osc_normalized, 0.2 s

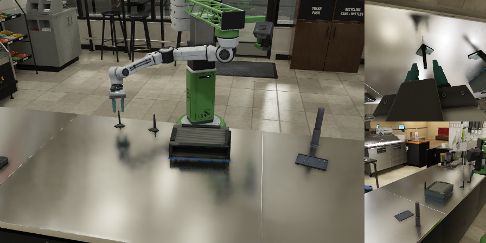R 299 -675 97, 33 -7 -94, 22 98 0, 37. Base. Camera 2193 -878 965, -85 27 -45, 31 95 -1

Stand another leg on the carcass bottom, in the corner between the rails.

[0.009, 0.007, -0.088, 0.001, 0.010, 0.000, 0.34, 0.000, 0.000, 0.000]
